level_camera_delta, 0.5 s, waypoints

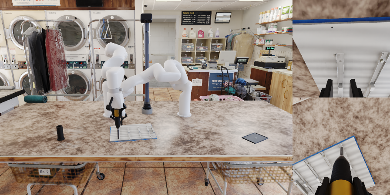R -187 437 1185, 5 99 10, -95 2 30, 36. L -201 566 1334, 5 91 -40, 99 0 12, 26. Camera 627, 0 27 96, 100 0 0

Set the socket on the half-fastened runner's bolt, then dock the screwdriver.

R501499500500464500465 L500500500
